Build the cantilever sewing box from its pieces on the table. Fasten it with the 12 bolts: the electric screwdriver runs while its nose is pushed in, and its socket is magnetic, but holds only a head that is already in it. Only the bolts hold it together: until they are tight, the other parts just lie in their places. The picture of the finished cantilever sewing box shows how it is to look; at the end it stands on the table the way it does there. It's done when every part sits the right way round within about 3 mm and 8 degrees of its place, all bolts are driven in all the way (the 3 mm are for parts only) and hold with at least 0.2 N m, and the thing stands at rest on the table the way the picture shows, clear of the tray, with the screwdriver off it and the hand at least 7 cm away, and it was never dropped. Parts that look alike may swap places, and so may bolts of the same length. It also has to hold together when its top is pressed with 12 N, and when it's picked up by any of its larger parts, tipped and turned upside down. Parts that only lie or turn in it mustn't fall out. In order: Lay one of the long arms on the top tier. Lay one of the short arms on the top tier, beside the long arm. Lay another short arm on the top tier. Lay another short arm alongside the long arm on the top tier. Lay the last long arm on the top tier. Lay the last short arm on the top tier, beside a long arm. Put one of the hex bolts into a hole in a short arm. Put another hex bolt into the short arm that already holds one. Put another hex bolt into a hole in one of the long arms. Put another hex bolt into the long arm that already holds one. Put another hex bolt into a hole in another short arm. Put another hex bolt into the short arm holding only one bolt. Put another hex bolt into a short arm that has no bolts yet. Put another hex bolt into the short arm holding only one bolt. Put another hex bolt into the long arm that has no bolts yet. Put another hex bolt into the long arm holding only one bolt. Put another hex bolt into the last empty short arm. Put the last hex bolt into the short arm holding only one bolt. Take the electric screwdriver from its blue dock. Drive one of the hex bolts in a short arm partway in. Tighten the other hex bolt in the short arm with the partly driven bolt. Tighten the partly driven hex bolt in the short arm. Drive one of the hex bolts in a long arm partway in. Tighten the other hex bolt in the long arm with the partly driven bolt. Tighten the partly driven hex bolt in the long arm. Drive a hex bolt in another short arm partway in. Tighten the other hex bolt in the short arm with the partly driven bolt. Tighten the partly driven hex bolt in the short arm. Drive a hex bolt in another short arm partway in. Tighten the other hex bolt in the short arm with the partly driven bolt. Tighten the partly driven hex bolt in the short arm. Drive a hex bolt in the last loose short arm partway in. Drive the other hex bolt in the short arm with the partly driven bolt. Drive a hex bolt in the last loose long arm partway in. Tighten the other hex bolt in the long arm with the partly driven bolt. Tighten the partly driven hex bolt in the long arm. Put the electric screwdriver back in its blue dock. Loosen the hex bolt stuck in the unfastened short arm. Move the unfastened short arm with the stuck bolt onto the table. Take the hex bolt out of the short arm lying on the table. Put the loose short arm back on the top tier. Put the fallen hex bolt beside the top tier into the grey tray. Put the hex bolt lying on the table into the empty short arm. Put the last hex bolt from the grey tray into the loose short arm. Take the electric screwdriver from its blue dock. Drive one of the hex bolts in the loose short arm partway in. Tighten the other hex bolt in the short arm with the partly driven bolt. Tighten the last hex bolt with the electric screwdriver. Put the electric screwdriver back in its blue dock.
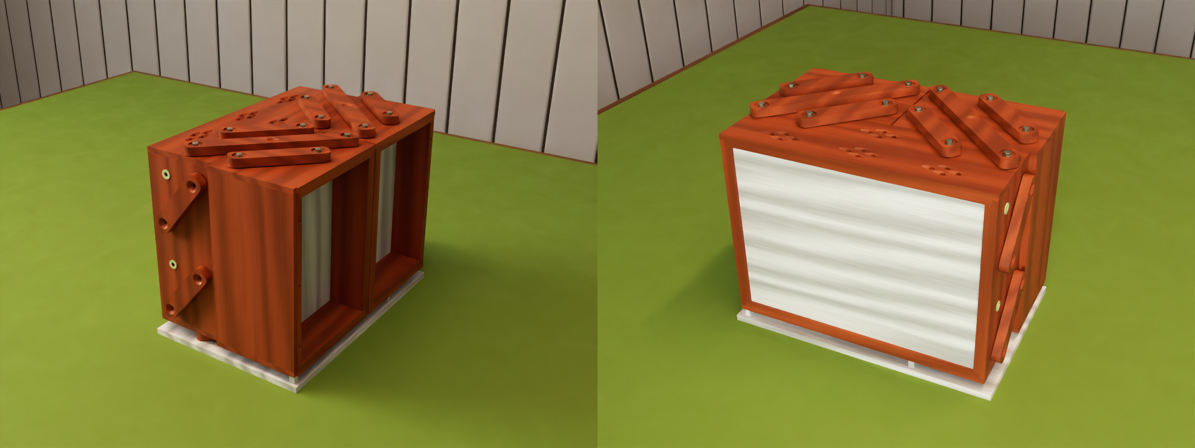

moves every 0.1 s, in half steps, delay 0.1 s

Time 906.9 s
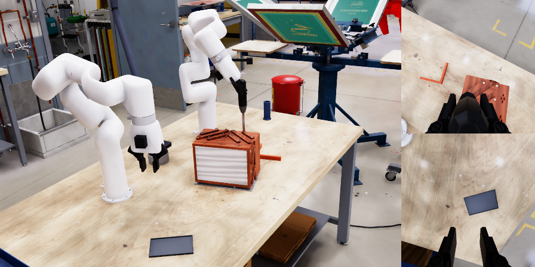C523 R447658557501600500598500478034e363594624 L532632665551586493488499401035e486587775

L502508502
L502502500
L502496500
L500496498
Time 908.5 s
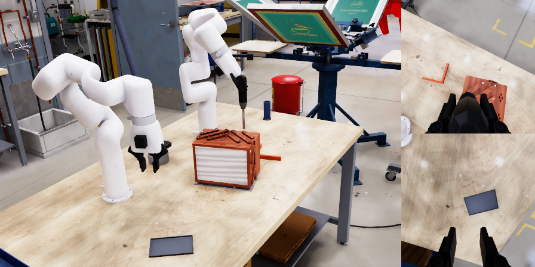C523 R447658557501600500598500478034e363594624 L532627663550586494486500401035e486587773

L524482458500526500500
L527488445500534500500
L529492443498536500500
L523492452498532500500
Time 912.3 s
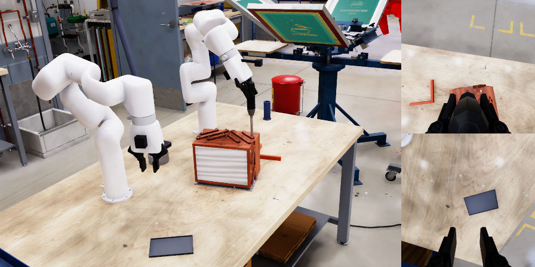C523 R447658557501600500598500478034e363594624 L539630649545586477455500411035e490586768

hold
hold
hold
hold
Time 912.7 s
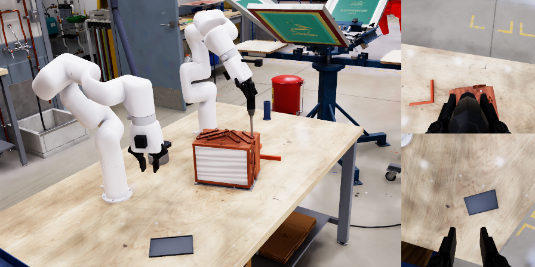C523 R447658557501600500598500478034e363594624 L539630649545586477455500411035e490586768

L500504500
hold
hold
hold
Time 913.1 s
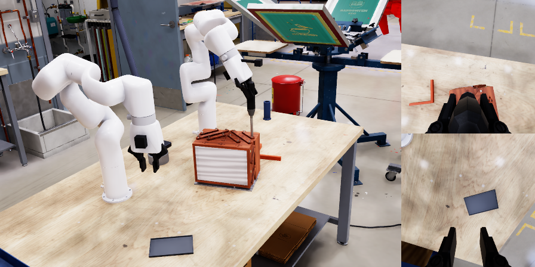C523 R447658557501600500598500478034e363594624 L539630649545586477455500411035e490586768

hold
hold
hold
hold
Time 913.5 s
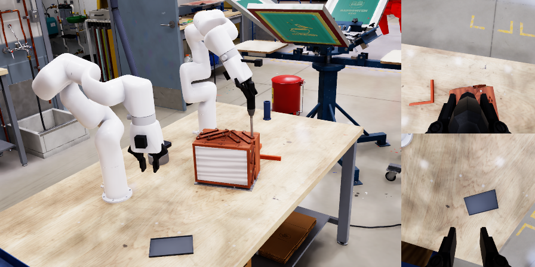C523 R447658557501600500598500478034e363594624 L539630649545586477455500411035e490586768

hold
hold
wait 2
L500502500
hold
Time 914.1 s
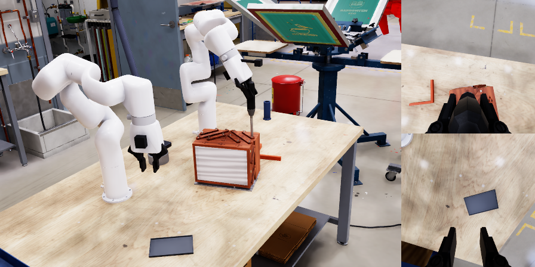C523 R447658557501600500598500478034e363594624 L539630649545586477455500411035e490586768

hold
hold
hold
hold
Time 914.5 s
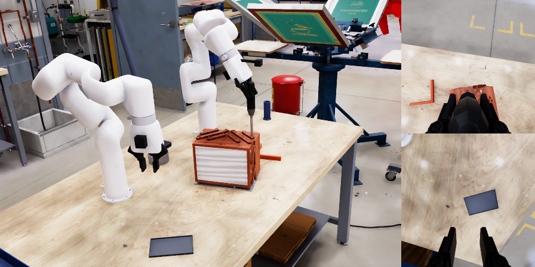C523 R447658557501600500598500478034e363594624 L539630649545586477455500411035e490586768

hold
hold
hold
hold
hold
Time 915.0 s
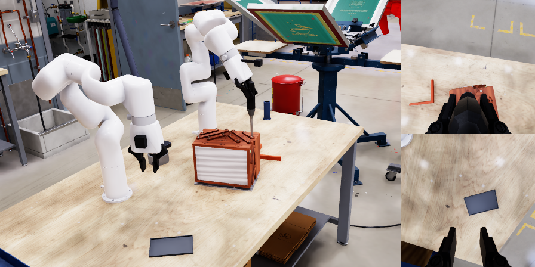C523 R447658557501600500598500478034e363594624 L539630649545586477455500411035e490586768

hold
hold
hold
L500500500
hold
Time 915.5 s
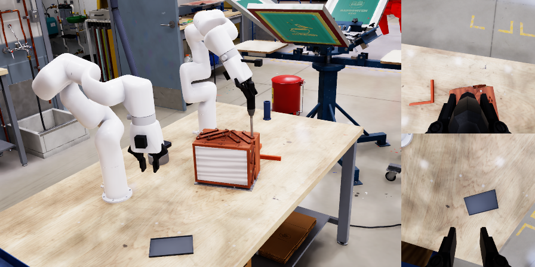C523 R447658557501600500598500478034e363594624 L539630649545586477455500411035e490586768

hold
hold
hold
hold
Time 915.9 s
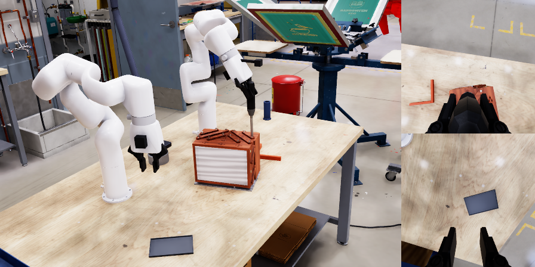C523 R447658557501600500598500478034e363594624 L539630649545586477455500411035e490586767

hold
hold
hold
hold
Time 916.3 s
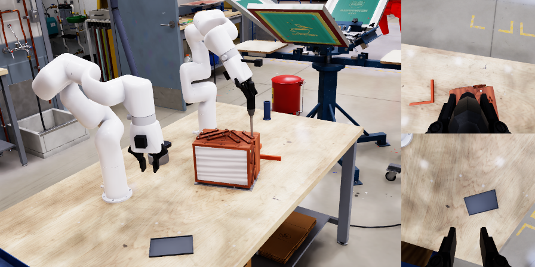C523 R447658557501600500598500478034e363594624 L539630649545586477455500411035e490586768

Le492500497
hold
hold
hold
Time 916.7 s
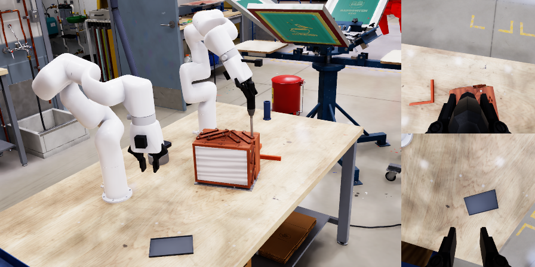C523 R447658557501600500598500478034e363594624 L539630649545586477455500411035e489586767

hold
hold
hold
L502502500
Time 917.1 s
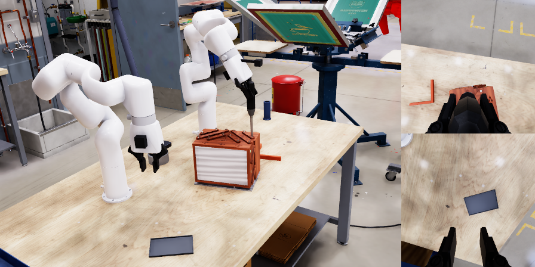C523 R447658557501600500598500478034e363594624 L539630649545586477455500411035e489586767

hold
hold
L500502502
hold
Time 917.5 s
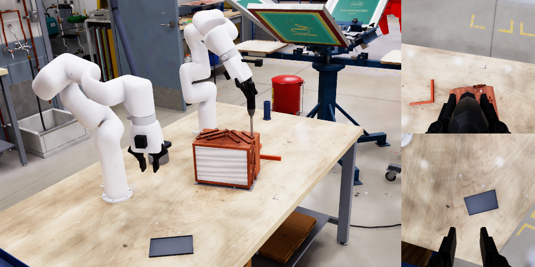C523 R447658557501600500598500478034e363594624 L539630649545586477455500411035e489586767

hold
hold
hold
hold
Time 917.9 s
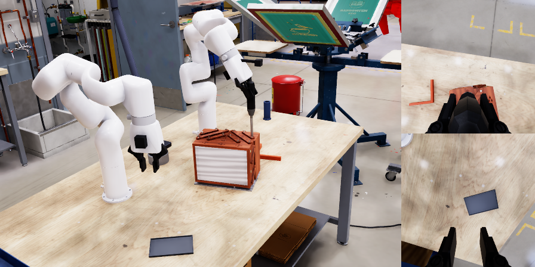C523 R447658557501600500598500478034e363594624 L539630649545586477455500411035e489587768

hold
hold
hold
L502500500
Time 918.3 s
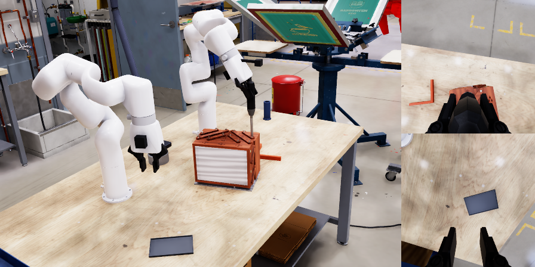C523 R447658557501600500598500478034e363594624 L539630649545586477455500411035e489587767

hold
hold
hold
hold
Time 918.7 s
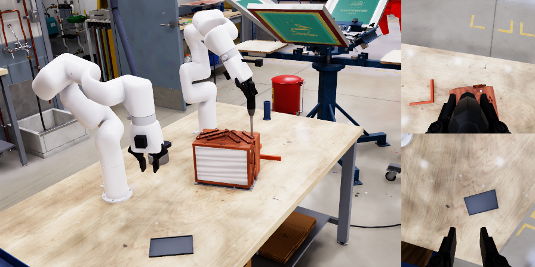C523 R447658557501600500598500478034e363594624 L539630649545586477455500411035e489586767

hold
hold
hold
hold
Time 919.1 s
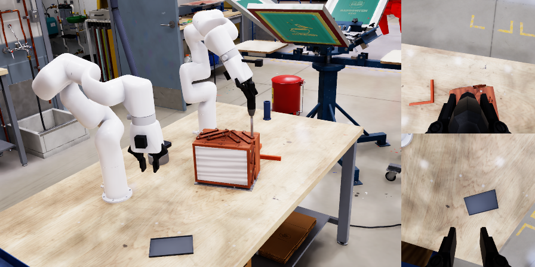C523 R447658557501600500598500478034e363594624 L539631649545586477455500411035e489586767

hold
hold
hold
hold
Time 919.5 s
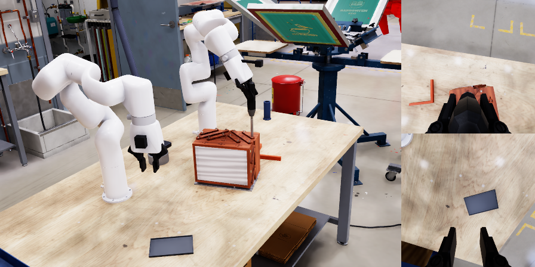C523 R447658557501600500598500478034e363594624 L539631649545586477455500411035e489586767

L498494502
hold
L498496502
L498500502
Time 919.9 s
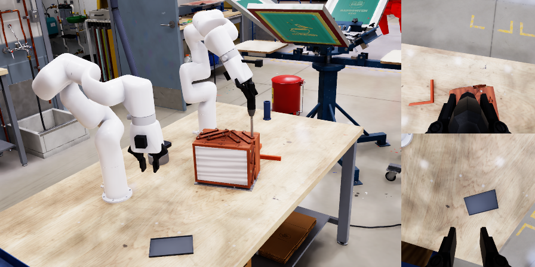C523 R447658557501600500598500478034e363594624 L539631649545586477455500411035e489587768

L498504502
L498508504
L498512504
L500514504
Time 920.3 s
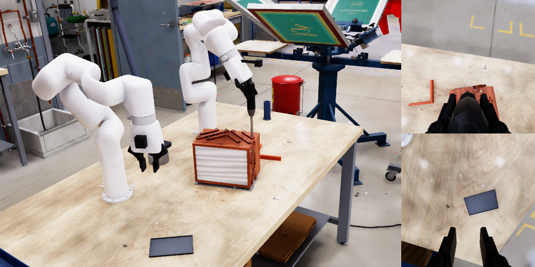C523 R447658557501600500598500478034e363594624 L539631649545586476455500411035e489587768

L500514502
hold
hold
hold
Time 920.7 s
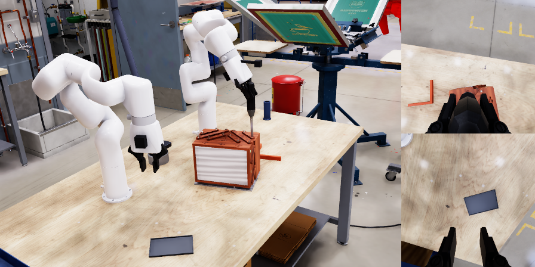C523 R447658557501600500598500478034e363594624 L539631650546586476455499411035e488587769

hold
hold
L500512502
hold
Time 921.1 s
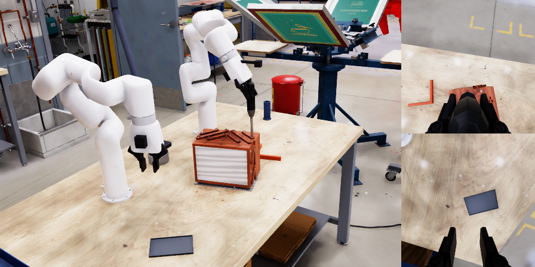C523 R447658557501600500598500478034e363594624 L539632650546586476455499411035e488587769

hold
hold
L500512502
hold
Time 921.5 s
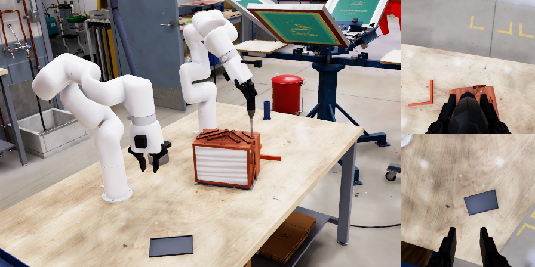C523 R447658557501600500598500478034e363594624 L539632650546586476455499411035e488587769

hold
L500512502
hold
hold
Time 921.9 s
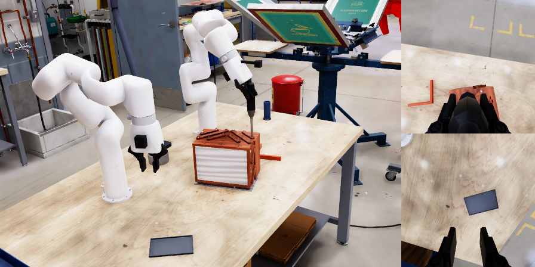C523 R447658557501600500598500478034e363594624 L539632650546586476455499411035e488587769

L500512504
hold
L500512502
hold
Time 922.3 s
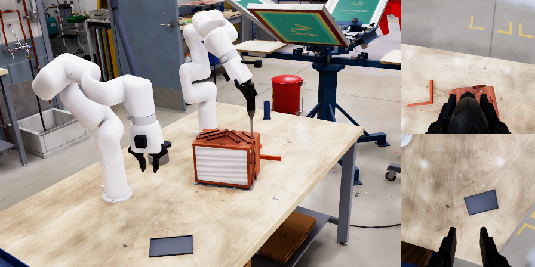C523 R447658557501600500598500478034e363594624 L539632650546586476455499411035e488587769

hold
hold
hold
hold
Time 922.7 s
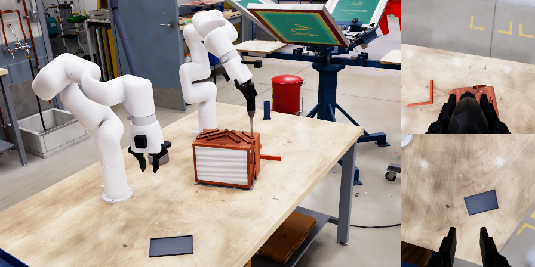C523 R447658557501600500598500478034e363594624 L539632650546586476455499411035e488587769

hold
hold
L500510502
L500502500
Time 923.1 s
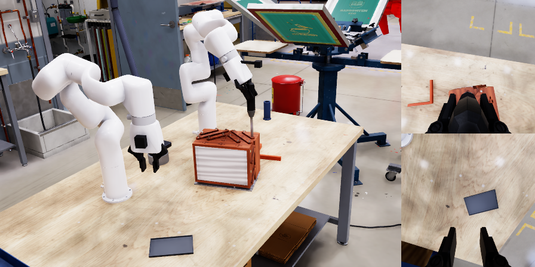C523 R447658557501600500598500478034e363594624 L539632650546586476455499411035e488587769

L500496500
L500496498
L500492498
hold
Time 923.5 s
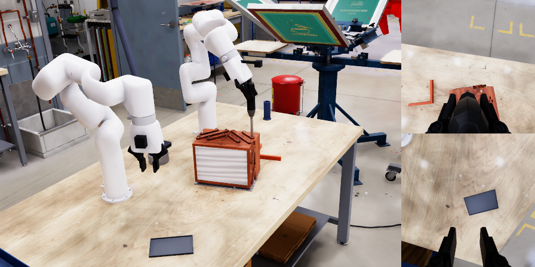C523 R447658557501600500598500478034e363594624 L539631649545586477455500411035e489587768

hold
hold
hold
hold
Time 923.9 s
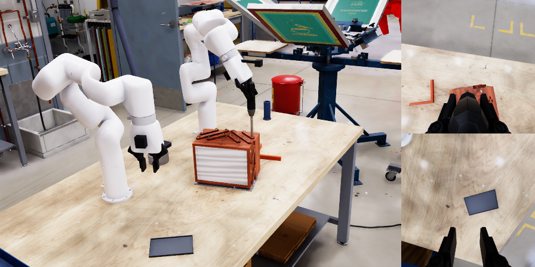C523 R447658557501600500598500478034e363594624 L539630649545586477455500411035e489586767

hold
hold
hold
hold
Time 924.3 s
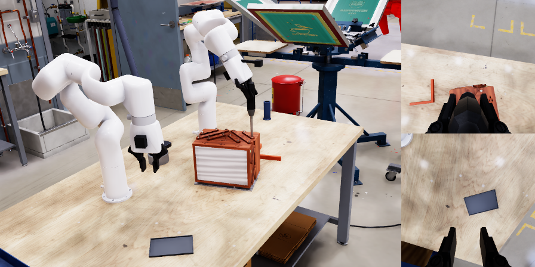C523 R447658557501600500598500478034e363594624 L539631649545586477455500411035e489586767

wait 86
L500500502
L500502502
L500504502
L500506500
hold
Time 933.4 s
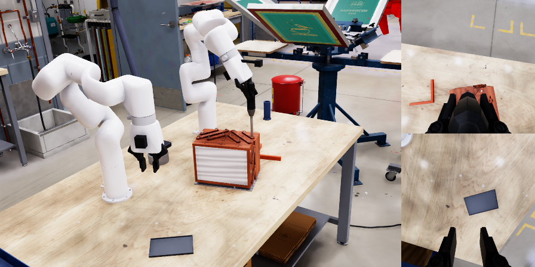C523 R447658557501600500598500478034e363594624 L539631649545586477455500411035e489587768

L500508500
L500506500
hold
hold
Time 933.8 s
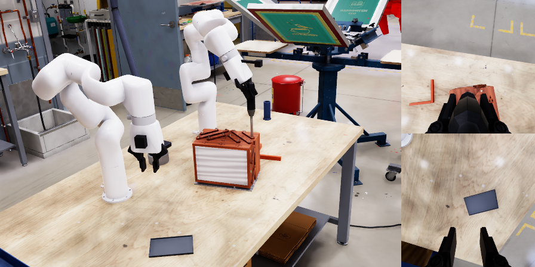C523 R447658557501600500598500478034e363594624 L539631649545586477455500411035e489587768

L500504500
hold
hold
hold
